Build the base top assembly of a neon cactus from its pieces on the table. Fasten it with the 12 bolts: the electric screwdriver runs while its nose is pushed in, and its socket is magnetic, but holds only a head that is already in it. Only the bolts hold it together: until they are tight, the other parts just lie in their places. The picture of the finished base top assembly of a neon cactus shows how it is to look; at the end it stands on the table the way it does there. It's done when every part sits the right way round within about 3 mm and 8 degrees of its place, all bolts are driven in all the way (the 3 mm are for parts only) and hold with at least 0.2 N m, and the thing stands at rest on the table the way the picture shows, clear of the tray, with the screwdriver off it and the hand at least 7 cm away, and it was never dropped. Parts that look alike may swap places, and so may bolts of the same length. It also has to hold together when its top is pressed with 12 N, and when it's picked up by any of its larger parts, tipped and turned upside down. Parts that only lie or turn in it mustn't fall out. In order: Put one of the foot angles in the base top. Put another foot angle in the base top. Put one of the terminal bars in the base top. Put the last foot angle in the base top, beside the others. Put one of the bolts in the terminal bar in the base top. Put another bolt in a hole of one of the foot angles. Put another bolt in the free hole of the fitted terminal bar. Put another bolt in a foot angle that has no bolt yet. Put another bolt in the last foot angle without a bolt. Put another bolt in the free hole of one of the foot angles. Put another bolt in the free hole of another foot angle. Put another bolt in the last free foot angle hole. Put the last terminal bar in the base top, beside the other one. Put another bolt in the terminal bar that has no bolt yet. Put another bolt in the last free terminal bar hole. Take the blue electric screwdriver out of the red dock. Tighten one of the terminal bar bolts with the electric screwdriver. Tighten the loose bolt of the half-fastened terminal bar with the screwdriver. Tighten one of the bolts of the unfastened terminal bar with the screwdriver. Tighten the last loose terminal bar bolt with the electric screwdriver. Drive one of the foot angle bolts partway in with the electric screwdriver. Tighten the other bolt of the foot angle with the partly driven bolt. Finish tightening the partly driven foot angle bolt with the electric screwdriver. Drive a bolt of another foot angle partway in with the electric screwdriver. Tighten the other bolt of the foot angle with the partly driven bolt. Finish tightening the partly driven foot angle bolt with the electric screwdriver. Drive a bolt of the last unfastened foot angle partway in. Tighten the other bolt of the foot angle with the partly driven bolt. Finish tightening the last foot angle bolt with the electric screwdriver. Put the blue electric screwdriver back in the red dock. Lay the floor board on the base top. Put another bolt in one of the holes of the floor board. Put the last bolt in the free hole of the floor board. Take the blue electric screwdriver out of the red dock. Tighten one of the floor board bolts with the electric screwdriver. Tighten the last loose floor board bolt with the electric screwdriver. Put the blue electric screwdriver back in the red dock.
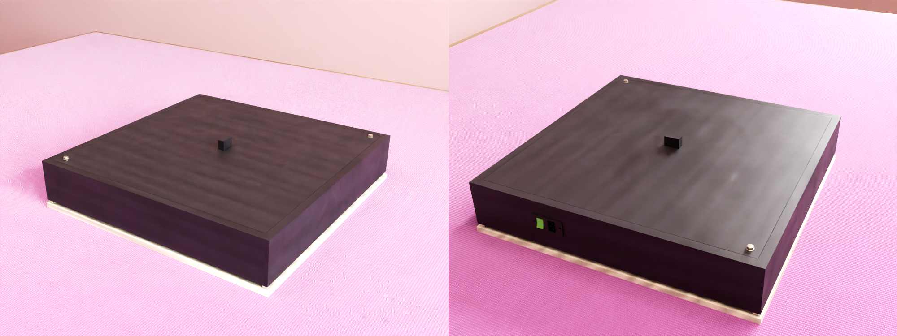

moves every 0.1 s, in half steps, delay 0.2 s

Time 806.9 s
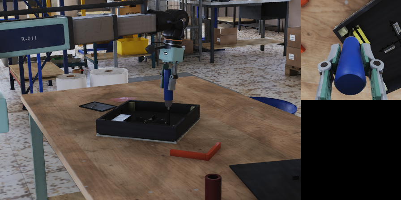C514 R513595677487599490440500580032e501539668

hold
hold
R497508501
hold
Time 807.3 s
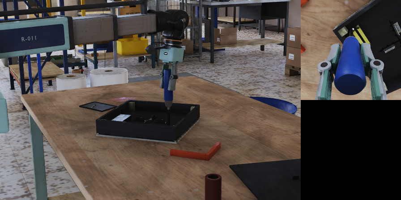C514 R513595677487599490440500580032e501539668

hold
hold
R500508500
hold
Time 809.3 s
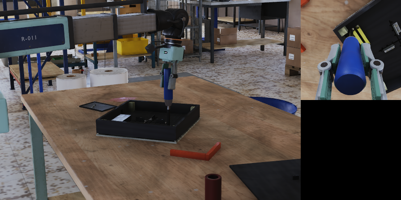C514 R513594677487599490440500580031e501539669

hold
hold
hold
hold
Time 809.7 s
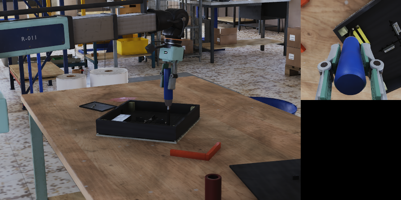C514 R513594677487599490440500580031e501539669

hold
hold
hold
hold
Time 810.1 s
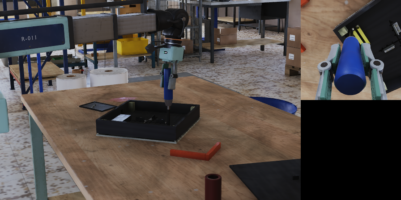C514 R513594677487599490440500580031e501539669

hold
hold
hold
hold
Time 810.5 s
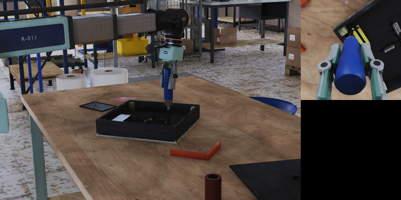C514 R513594677487599490440500580031e501539669

hold
hold
hold
hold
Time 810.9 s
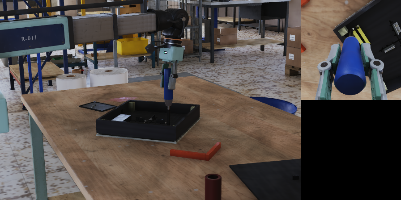C514 R513594677487599490440500580031e501539669

hold
hold
hold
hold
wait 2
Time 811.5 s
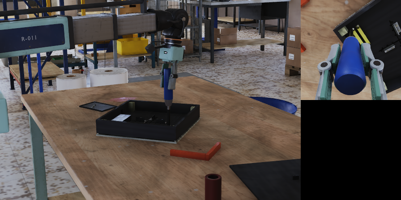C514 R513594677487599490440500580031e500539669

hold
hold
hold
hold
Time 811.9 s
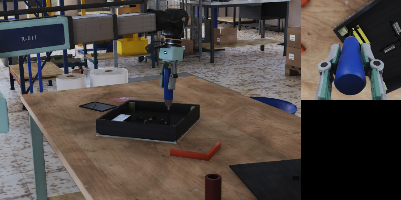C514 R513594677487599490440500580031e500539669

hold
hold
hold
hold
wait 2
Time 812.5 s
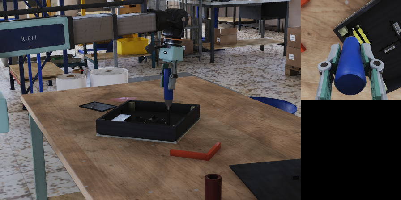C514 R513594677487599490440500580031e500539669

hold
hold
hold
hold
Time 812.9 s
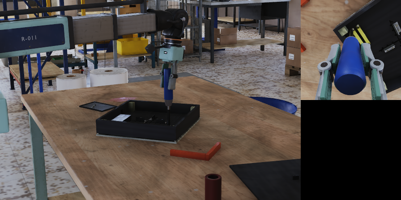C514 R513594677487599490440500580031e500539669

hold
hold
hold
hold
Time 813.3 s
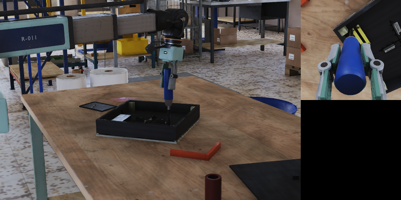C514 R513594677488599490440500580031e500539669

hold
hold
hold
hold
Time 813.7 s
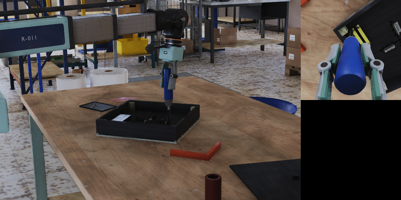C514 R513594677488599490440500580031e500539669

hold
hold
hold
hold
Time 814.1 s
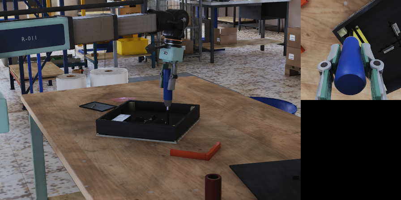C514 R513595677486599490439499580031e501539668

hold
hold
hold
hold
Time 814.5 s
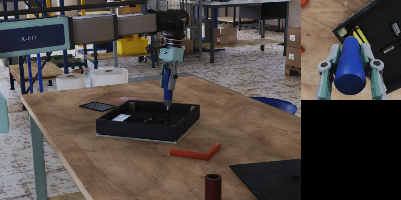C514 R513595677486599490440499580031e501539668

hold
hold
hold
hold
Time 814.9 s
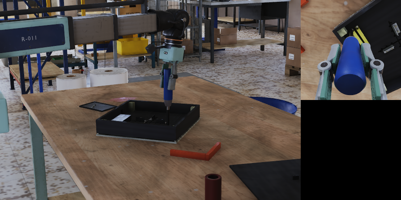C514 R513595677486599490440499580031e501539668

hold
hold
hold
hold
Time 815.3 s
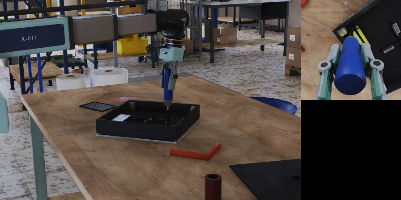C514 R513595677486599490440499580031e501539668

hold
hold
hold
hold
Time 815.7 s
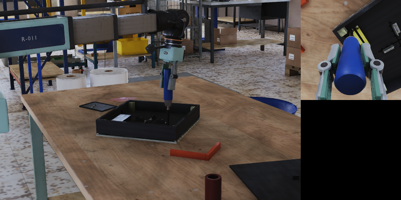C514 R513595677486599490439499580031e501539668

hold
hold
hold
hold
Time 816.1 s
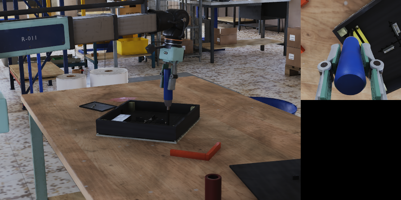C514 R513595677486599490440499580031e501539668

hold
hold
hold
hold
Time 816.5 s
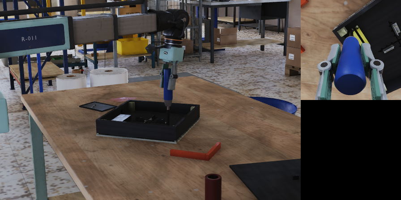C514 R513595677486599490440499580031e501539668

hold
hold
hold
hold
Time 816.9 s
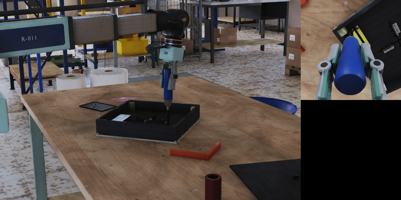C514 R513595677486599490440499580031e501539668

hold
hold
hold
hold
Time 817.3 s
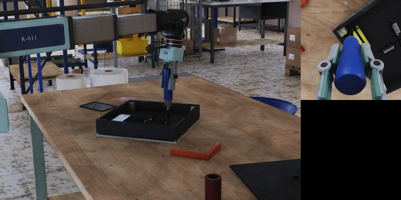C514 R513595677486599490440499580031e501539668

hold
hold
hold
hold
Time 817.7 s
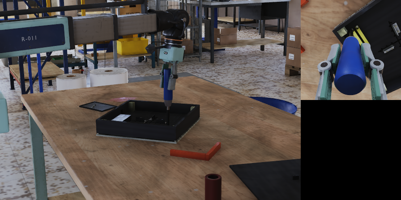C514 R513595677486599490440499580031e501539668

hold
hold
hold
hold
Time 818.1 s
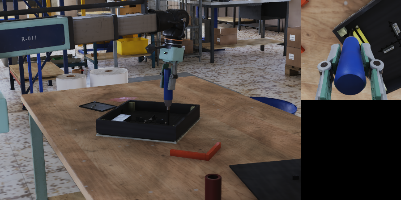C514 R513595677486599490440499580031e501539668

hold
hold
hold
hold
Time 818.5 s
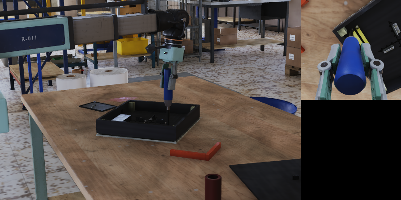C514 R513595677486599490440499580031e501539668

hold
hold
hold
hold
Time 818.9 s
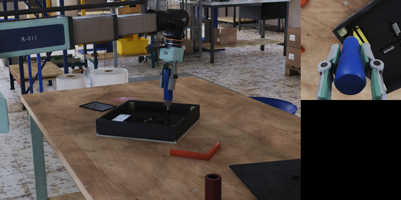C514 R513595677486599490440499580031e501539668

hold
hold
hold
hold
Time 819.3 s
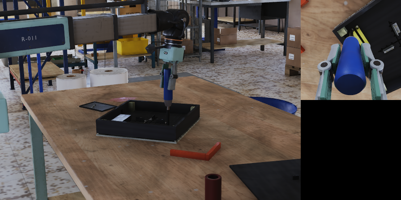C514 R513595677486599490440499580031e501539668

hold
hold
hold
hold
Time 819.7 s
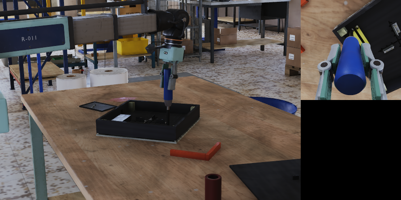C514 R513595677486599490439499580031e501539668

hold
hold
hold
hold
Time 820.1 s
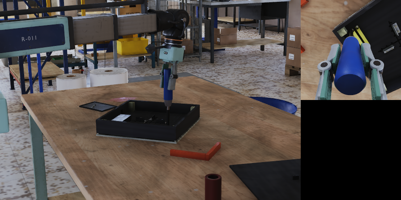C514 R513595677486599490440499580031e501539668

hold
hold
hold
hold
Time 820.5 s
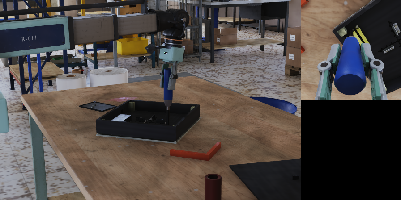C514 R513595677486599490440499580031e501539668

hold
hold
hold
hold
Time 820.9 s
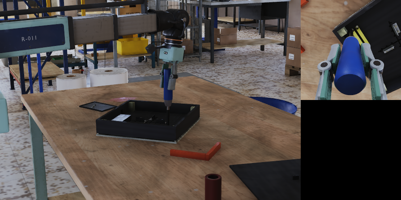C514 R513595677486599490440499580031e501539668

hold
hold
hold
hold
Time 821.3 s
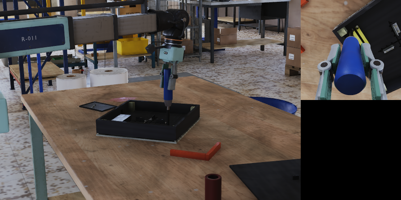C514 R513595677486599490440499580031e501539668

hold
hold
hold
hold
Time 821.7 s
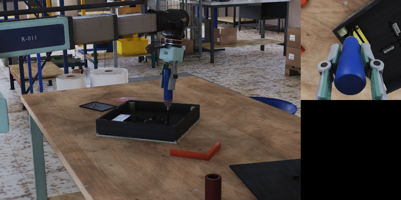C514 R513595677486599490440499580031e501539668

hold
hold
hold
hold
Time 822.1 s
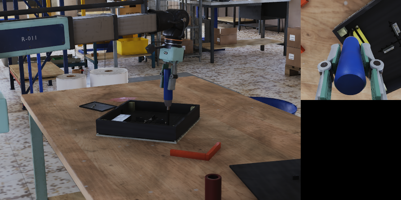C514 R513595677486599490440499580031e501539668

hold
hold
hold
hold
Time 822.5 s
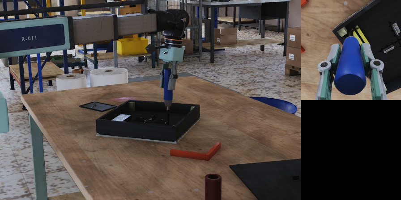C514 R513595677486599490440499580031e501539668

hold
hold
hold
hold
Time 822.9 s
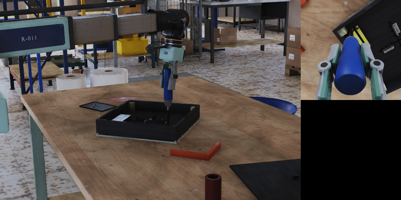C514 R513595677486599490440499580031e501539668

hold
hold
hold
hold
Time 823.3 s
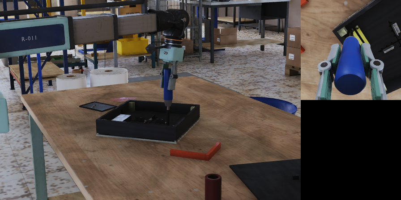C514 R513595677486599490440499580031e501539668

hold
hold
hold
hold
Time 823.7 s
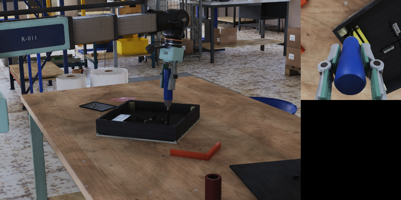C514 R513595677486599490439499580031e501539668

hold
hold
hold
hold
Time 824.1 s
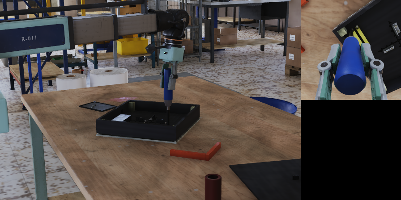C514 R513595677486599490440499580031e501539668

hold
hold
hold
hold
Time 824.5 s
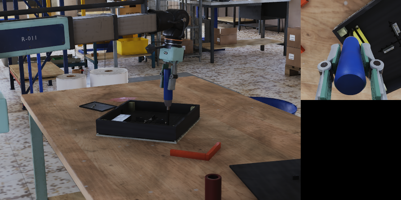C514 R513595677486599490440499580031e501539668

hold
hold
hold
hold
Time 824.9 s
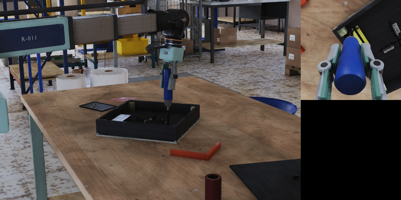C514 R513595677486599490440499580031e501539668

hold
hold
hold
hold
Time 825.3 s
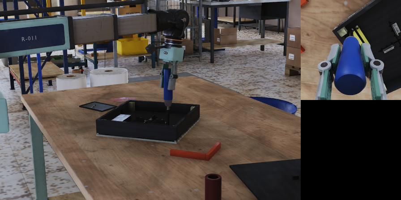C514 R513595677486599490440499580031e501539668

hold
hold
hold
hold
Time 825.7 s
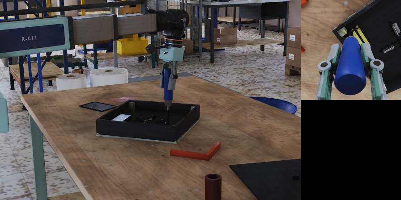C514 R513595677486599490440499580031e501539668

hold
hold
hold
hold
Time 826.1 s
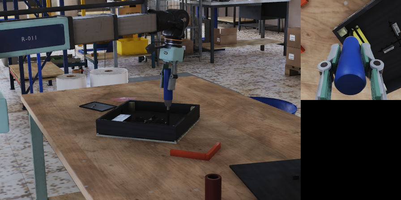C514 R513595677486599490440499580031e501539668

hold
hold
hold
hold
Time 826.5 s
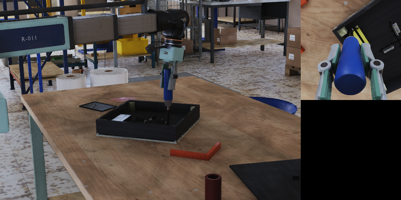C514 R513595677486599490440499580031e501539668

hold
hold
hold
hold
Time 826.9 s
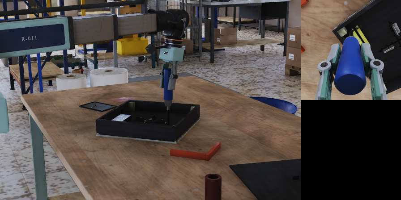C514 R513595677486599490440499580031e501539668

hold
hold
hold
hold
hold
